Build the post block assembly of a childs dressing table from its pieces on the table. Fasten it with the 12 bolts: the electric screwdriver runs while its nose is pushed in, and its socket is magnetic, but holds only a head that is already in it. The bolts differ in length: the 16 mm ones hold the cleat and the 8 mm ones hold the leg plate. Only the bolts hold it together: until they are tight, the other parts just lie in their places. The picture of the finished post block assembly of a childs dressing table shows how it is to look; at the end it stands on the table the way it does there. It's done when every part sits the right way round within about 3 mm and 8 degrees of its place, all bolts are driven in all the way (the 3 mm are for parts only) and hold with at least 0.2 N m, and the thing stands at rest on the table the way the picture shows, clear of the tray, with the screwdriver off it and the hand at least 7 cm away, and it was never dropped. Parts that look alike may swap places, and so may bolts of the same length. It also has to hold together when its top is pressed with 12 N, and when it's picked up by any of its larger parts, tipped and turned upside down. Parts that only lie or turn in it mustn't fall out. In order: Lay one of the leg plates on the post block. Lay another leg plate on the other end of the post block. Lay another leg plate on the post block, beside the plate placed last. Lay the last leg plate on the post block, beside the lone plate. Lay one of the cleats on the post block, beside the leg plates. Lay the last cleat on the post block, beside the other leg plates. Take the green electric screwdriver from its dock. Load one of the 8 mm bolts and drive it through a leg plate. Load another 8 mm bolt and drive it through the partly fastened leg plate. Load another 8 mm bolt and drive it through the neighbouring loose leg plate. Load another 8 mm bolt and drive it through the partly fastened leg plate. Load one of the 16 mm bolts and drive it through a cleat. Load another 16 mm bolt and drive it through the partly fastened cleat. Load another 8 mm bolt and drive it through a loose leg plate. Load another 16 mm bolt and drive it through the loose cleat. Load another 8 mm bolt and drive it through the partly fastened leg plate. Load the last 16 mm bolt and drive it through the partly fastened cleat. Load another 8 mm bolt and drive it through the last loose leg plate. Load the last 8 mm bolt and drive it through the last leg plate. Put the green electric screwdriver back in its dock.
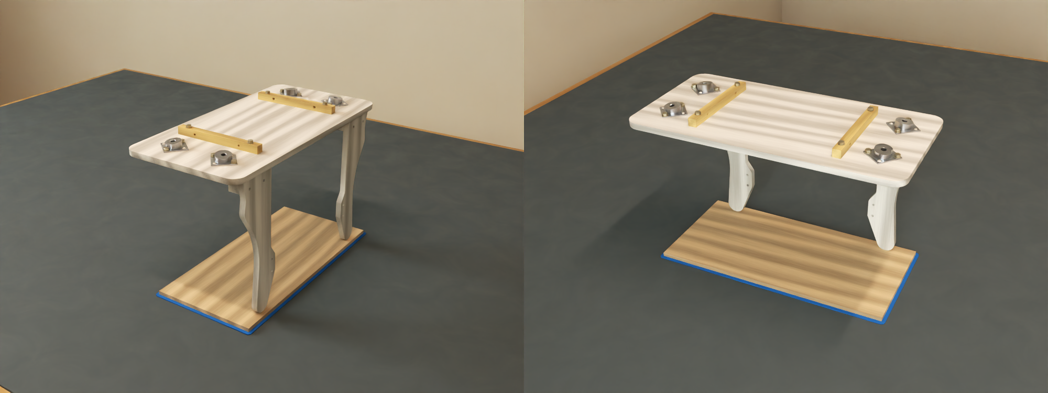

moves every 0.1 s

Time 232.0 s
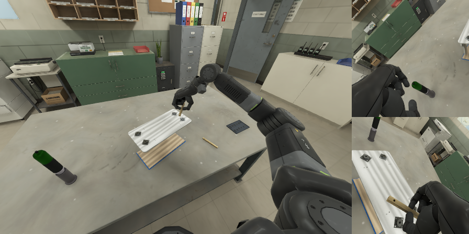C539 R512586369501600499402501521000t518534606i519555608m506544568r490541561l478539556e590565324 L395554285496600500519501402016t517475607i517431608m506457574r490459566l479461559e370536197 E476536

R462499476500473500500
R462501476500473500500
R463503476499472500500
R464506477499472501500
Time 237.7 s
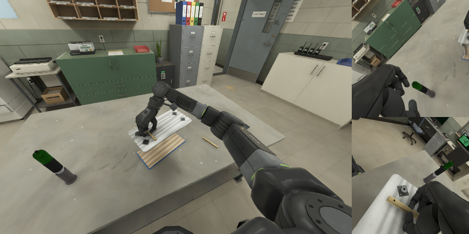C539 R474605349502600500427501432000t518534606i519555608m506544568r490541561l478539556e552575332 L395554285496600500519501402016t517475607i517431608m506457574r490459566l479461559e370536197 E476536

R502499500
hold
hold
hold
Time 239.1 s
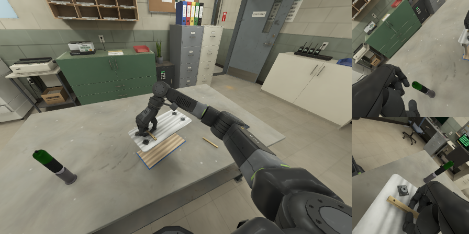C539 R474605349502600500427501432000t518534607i519555609m506544568r490541561l478539556e552575332 L395554285496600500519501402016t517475607i517431608m506457574r490459566l479461559e370536197 E476536

hold
Rt500498500i500502500
Rt500499500
hold
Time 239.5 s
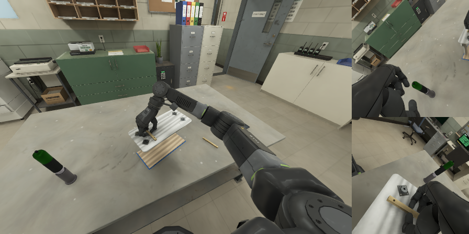C539 R474605349502600500427501432003t518532606i519557609m506544568r490541561l478539556e552575332 L395554285496600500519501402016t517475607i517431608m506457574r490459566l479461559e370536197 E476536

R501497499t500501500i500502500m500500502r500500502l500500501
R501496499t500503500i499502499m500500504r500499503l500500503
R501494499m500499504r500499503
R502494499t500499500i499503500m500500503r500500502
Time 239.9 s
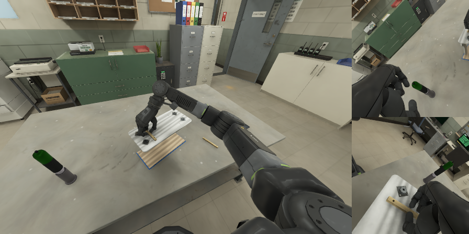C539 R474604349502600500427501432001t518535607i518559608m506543572r490540564l478539558e552575332 L395554285496600500519501402016t517475607i517431608m506457574r490459566l479461559e370536197 E476536

R501494500t500493501i499507500m500500502r500500502l501500501
R501494500t500498500i500502500
R501491500t500495500i500505500
R501487499
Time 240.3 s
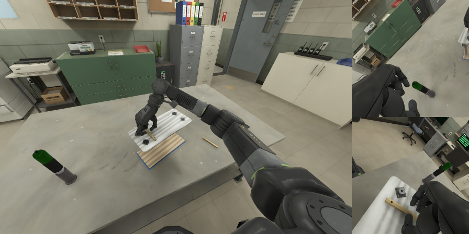C539 R474601349502600500427501432010t518529607i518565608m506544574r490540566l479539559e552574332 L395554285496600500519501402016t517475607i517431608m506457574r490459566l479461559e370536197 E476536

R501485499
R502486499
R502491499
hold
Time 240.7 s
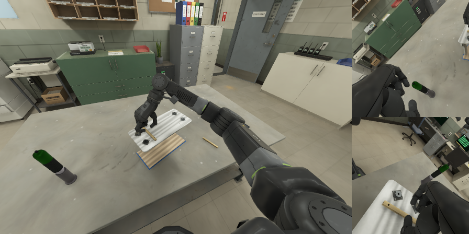C539 R474597349502600500427501432013t518527607i518567608m506544574r490540566l479539559e552572332 L395554285496600500519501402016t517475607i517431608m506457574r490459566l479461559e370536197 E476536

hold
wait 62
B500498500
B500488500
B500472500
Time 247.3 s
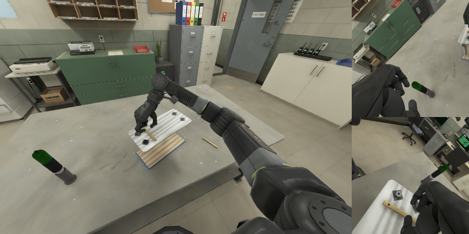C539 R474597349502600500427502432013t518527607i518567608m506544574r490540566l479539559e553572333 L396555285496600500519501402016t517475607i517431608m506457574r490459566l479461559e372536197 E476536

B500458500
B500451500
B501452500
B501460500
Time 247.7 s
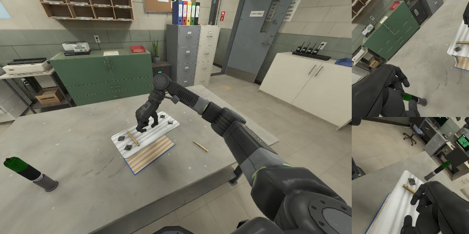C539 R474597349501600500427501432013t518527607i518567608m506544574r490540566l479539559e551572332 L396553286495600500519501402016t517475607i517431608m506457574r490459566l479461559e369535197 E476536

B500475500
hold
hold
hold
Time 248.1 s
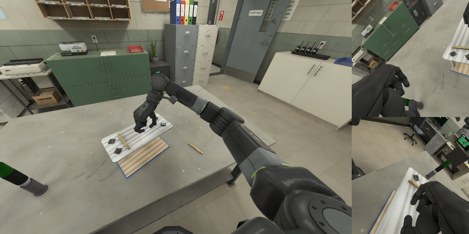C539 R473597348502600500427501432013t518527607i518567608m506544574r490540566l479539559e550572332 L394554285496600500519501402016t517475607i517431608m506457574r490459566l479461559e369537196 E476536

hold
hold
hold
hold
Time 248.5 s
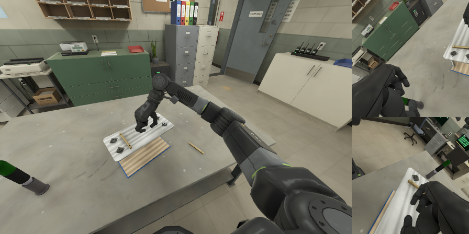C539 R474597349501600500427501432013t518527607i518567608m506544574r490540566l479539559e551572332 L396554285496600500519501402016t517475607i517431608m506457574r490459566l479461559e370536197 E476536

hold
hold
hold
hold
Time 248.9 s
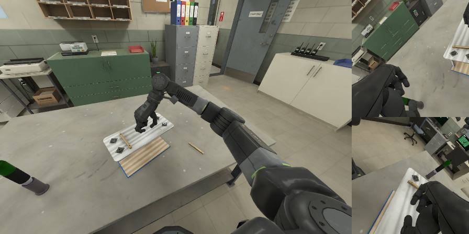C539 R474597349502600500427501432013t518527607i518567608m506544574r490540566l479539559e552572333 L395554285496600500519501402016t517475607i517431608m506457574r490459566l479461559e370536197 E476536

hold
hold
hold
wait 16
Ri500499500
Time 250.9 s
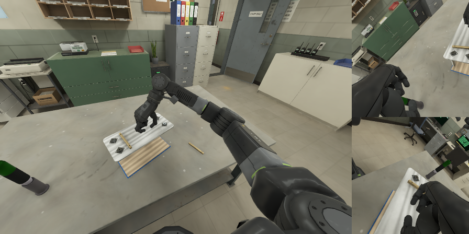C539 R474597349502600500427501432013t518527607i518567608m506544574r490540566l479539559e552572332 L395554285496600500519501402016t517475607i517431608m506457574r490459566l479461559e370536197 E476536

R507499500
R514498502t500501500
R528497506500499500500
R542496509
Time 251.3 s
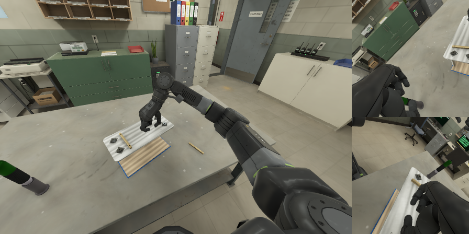C539 R481597350502600500428501431012t518528607i518566608m506544574r490540566l479539559e556572332 L395554285496600500519501402016t517475607i517431608m506457574r490459566l479461559e370536197 E476536

R553497511500499500500
R558498512500499500500
R557503513500498500500
R554511512e538501490
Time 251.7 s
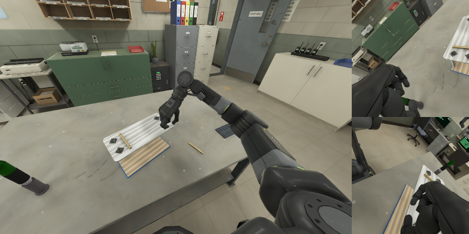C539 R502597355501600500429501430011t518528607i518566608m506544574r490540566l479539559e571573330 L395554285496600500519501402016t517475607i517431608m506457574r490459566l479461559e370536197 E476536

R547524510
R542535509500499500500
R539543509500498500500
R538546508
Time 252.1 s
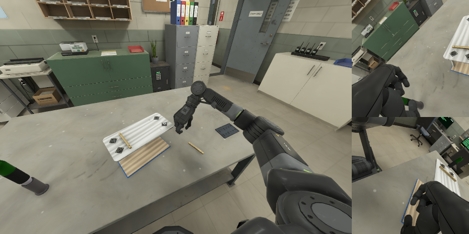C539 R518611359501600500430501429011t518528607i518566608m506544574r490540566l479539559e583576325 L395554285496600500519501402016t517475607i517431608m506457574r490459566l479461559e370536197 E476536

R538547508500499499500
R538546507500499499500
R536545507500498500500
R532545507e509508491
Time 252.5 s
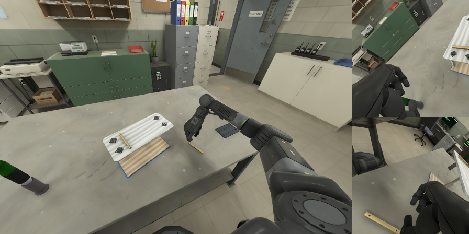C539 R533630362501600500431501427011t518528607i518566608m506544574r490540566l479539559e589581320 L395554285496600500519501402016t517475607i517431608m506457574r490459566l479461559e370536197 E476536

R524543506
R516539503
R507530501
R502522500
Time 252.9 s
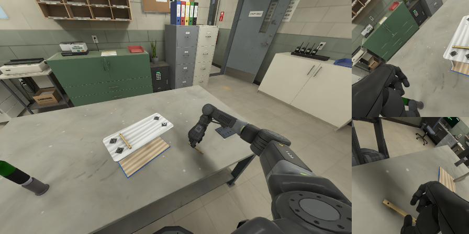C539 R538644364501600500432501427011t518528607i518566608m506544574r490540566l479539559e590585318 L395554285496600500519501402016t517475607i517431608m506457574r490459566l479461559e370536197 E476536

R500512499
hold
hold
hold
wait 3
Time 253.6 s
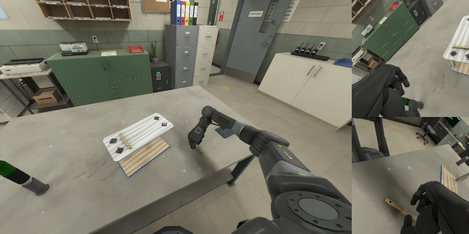C539 R538647364501600500431501427011t518528607i518566608m506544574r490540566l479539559e589586317 L395554285496600500519501402016t517475607i517431608m506457574r490459566l479461559e370536197 E476536

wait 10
R500500499
R500503499
R499505499
R499505498
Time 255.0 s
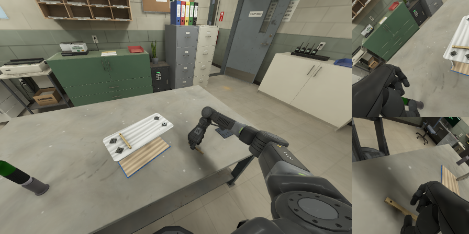C539 R538648363501600500431501427011t518528607i518566608m506544574r490540566l479539559e589587317 L395554285496600500519501402016t517475607i517431608m506457574r490459566l479461559e370536197 E476536

R499504498
R500503499
R500503500
R500504500
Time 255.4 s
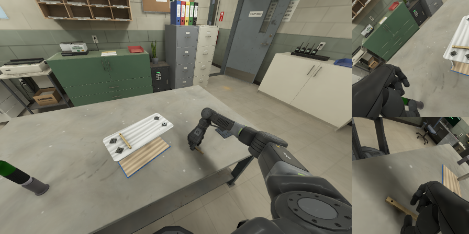C539 R538650363501600500432501427011t518528607i518566608m506544574r490540566l479539559e588587317 L395554285496600500519501402016t517475607i517431608m506457574r490459566l479461559e370536197 E476536

R500505499
R500505499
R500505499
R500504500
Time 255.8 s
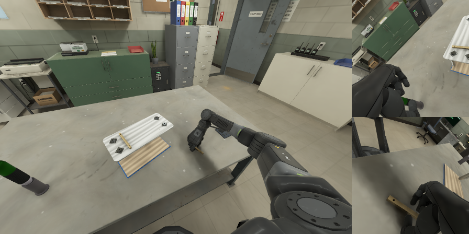C539 R538652363501600500431501427011t518528607i518566608m506544574r490540566l479539559e588588317 L395554285496600500519501402016t517475607i517431608m506457574r490459566l479461559e370536197 E476536

R500503500
hold
R500501499
R500501499
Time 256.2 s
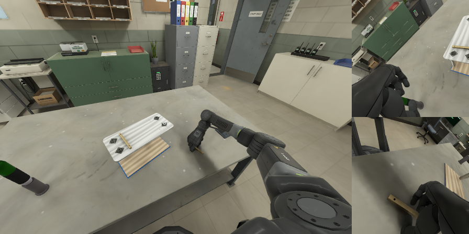C539 R538653363501600500431501427011t518528607i518566608m506544574r490540566l479539559e587589317 L395554285496600500519501402016t517475607i517431608m506457574r490459566l479461559e370536197 E476536

R500501499
R501502500
R501502500
R500499500i499500500
hold
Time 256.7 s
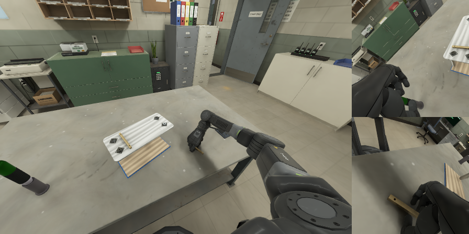C539 R538653363501600500431501427011t518528607i518566608m506544574r490540566l479539559e587589317 L395554285496600500519501402016t517475607i517431608m506457574r490459566l479461559e370536197 E476536

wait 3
R501499499
hold
R501498500
hold
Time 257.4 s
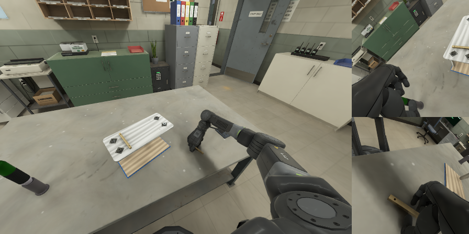C539 R538653363501600500431501427011t518528607i517566608m506544574r490540566l479539559e587589317 L395554285496600500519501402016t517475607i517431608m506457574r490459566l479461559e370536197 E476536

R500497500t500505500i501495500
R500498499
Ri501495500
Ri500495500
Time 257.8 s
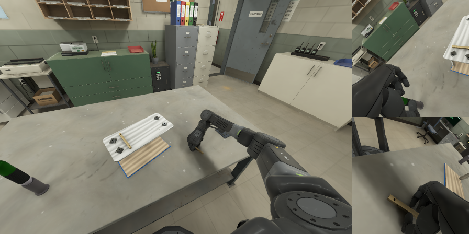C539 R538653363501600500431501427004t518533607i518561608m506544574r490540566l479539559e587589317 L395554285496600500519501402016t517475607i517431608m506457574r490459566l479461559e370536197 E476536

Ri500495500
Rt500502500i501495500
Rt500503500i501495500
Rt500504500i500499500
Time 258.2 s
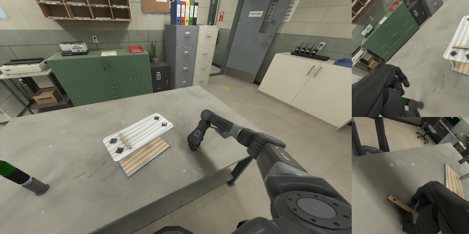C539 R538653363501600500431501427000t518535607i519556609m507544574r490540566l479539559e587589317 L395554285496600500519501402016t517475607i517431608m506457574r490459566l479461559e370536197 E476536

Rt500501498i500498498r500500499
Rm500500497r500500497l500500498
hold
Rt500502499i500497499m500500497r500500497l500500498
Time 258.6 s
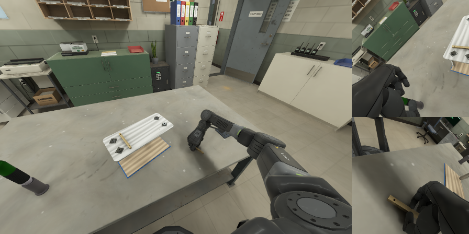C539 R538653363501600500431501427000t518535606i519556607m507544571r490540563l479539557e587589317 L395554285496600500519501402016t517475607i517431608m506457574r490459566l479461559e370536197 E476536

Rm500500497r500501498l500500498
Rr500501498
hold
hold
hold
Rl500501500
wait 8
R500498500
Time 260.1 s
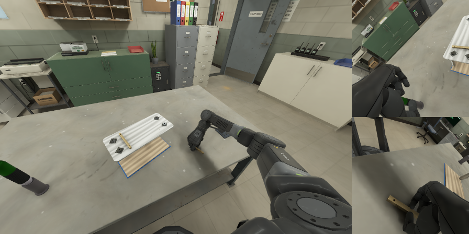C539 R538653363501600500431501427000t517535606i519555608m507544569r490541561l479540555e587589317 L395554285496600500519501402016t517475607i517431608m506457574r490459566l479461559e370536197 E476536

R500494500
R500488500
R499481499
R496475500
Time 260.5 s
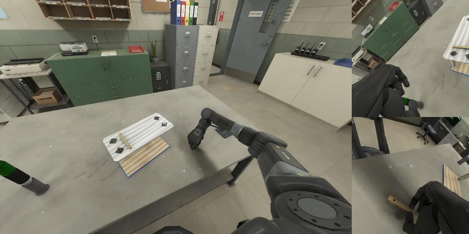C539 R538649363501600500431501427000t517535606i519555608m507544569r490541561l479540555e588587317 L395554285496600500519501402016t517475607i517431608m506457574r490459566l479461559e370536197 E476536

R491468500t501501500
R486463500
R481459500
R478457500500501500500
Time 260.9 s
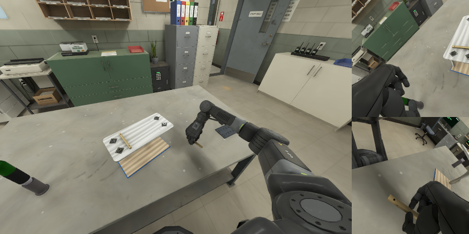C539 R533636363501600500431501427000t518534607i519555608m507544569r490541561l479540555e588584319 L395554285496600500519501402016t517475607i517431608m506457574r490459566l479461559e370536197 E476536

R475456501t500502499
R475457500
R474457500e484485513
R475458500
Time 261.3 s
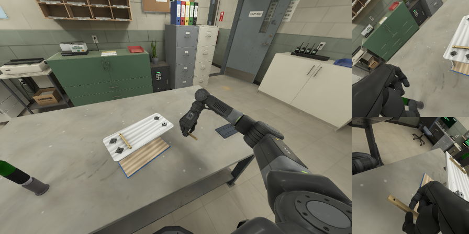C539 R523619364501600501431501428000t518534606i519555608m507544569r490541561l479540555e583579323 L395554285496600500519501402016t517475607i517431608m506457574r490459566l479461559e370536197 E476536

R475457501500501500500
R476458501
R475458500
R473462500
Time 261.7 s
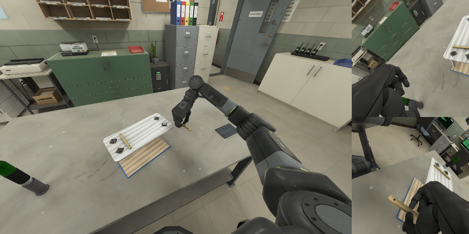C539 R513603364501600501430501428000t518534606i519555608m507544569r490541561l479540555e575574328 L395554285496600500519501402016t517475607i517431608m506457574r490459566l479461559e370536197 E476536

R470470501
R464480501500501500500
R458490501
R454497501500501500500
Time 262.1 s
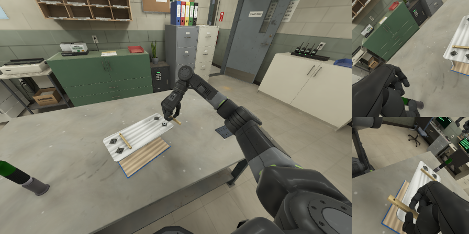C539 R499594365502600500430501429000t518534606i519555608m507544569r490541561l479540555e563570332 L395554285496600500519501402016t517475607i517431608m506457574r490459566l479461559e370536197 E476536

R454501502e461492505
R458505501
R465508501
R474513500
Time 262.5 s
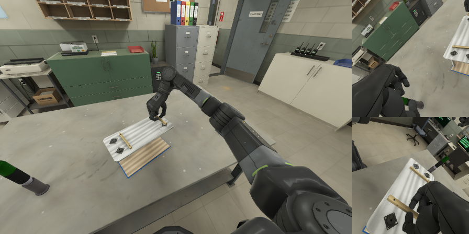C539 R482596365502600500429501429000t518534606i519555608m507544569r490541561l479540555e549567333 L395554285496600500519501402016t517475607i517431608m506457574r490459566l479461559e370536197 E476536

R486517500
R495518500
R500514500
R501508499
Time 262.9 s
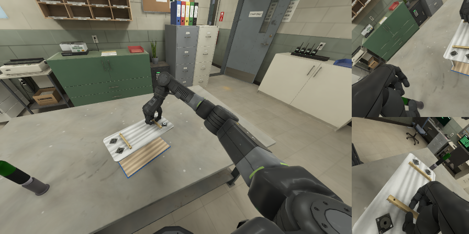C539 R478603366502600500429501429000t518534606i519555608m507544569r490541561l479540555e545570333 L395554285496600500519501402016t517475607i517431608m506457574r490459566l479461559e370536197 E476536

R501503499
hold
hold
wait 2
Rt499502499
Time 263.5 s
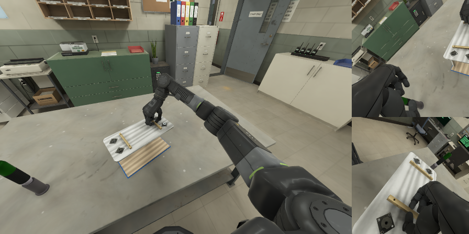C539 R478604366502600500429501429000t518534606i519555608m507544569r490541561l479540555e545570332 L395554285496600500519501402016t517475607i517431608m506457574r490459566l479461559e370536197 E476536

hold
hold
hold
Ri501497498
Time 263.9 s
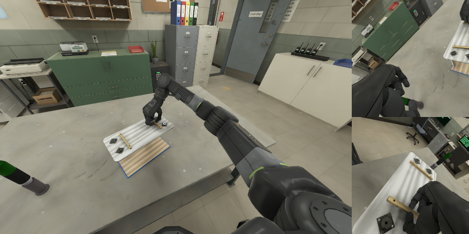C539 R478604366502600500429501429000t517534606i519555608m507544569r490541561l479540555e545570332 L395554285496600500519501402016t517475607i517431608m506457574r490459566l479461559e370536197 E476536

hold
hold
hold
Rt501501500
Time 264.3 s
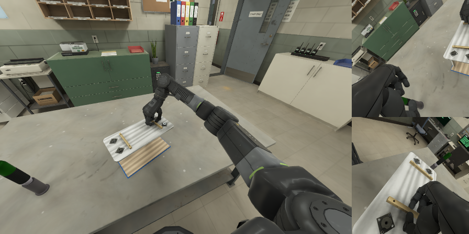C539 R478604366502600500429501429000t517534606i519555608m507544569r490541561l479540555e545570332 L395554285496600500519501402016t517475607i517431608m506457574r490459566l479461559e370536197 E476536

hold
hold
Rt500502499
hold
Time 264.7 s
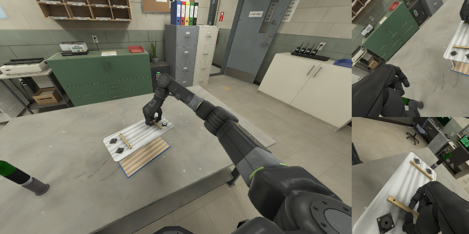C539 R478604366502600500429501429000t518534607i519555607m507544569r490541561l479540555e545570332 L395554285496600500519501402016t517475607i517431608m506457574r490459566l479461559e370536197 E476536

Ri500498499
hold
hold
hold
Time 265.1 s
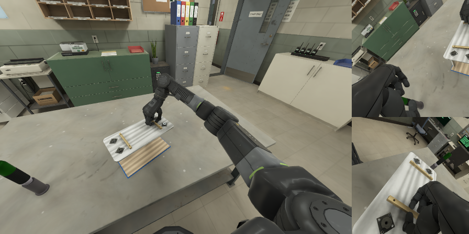C539 R478604366502600500429501429000t518534607i519555608m507544569r490541561l479540555e545570332 L395554285496600500519501402016t517475607i517431608m506457574r490459566l479461559e370536197 E476536

hold
R501500499500502500500
R501501498500505500500
R502502498500506500500
R502502499
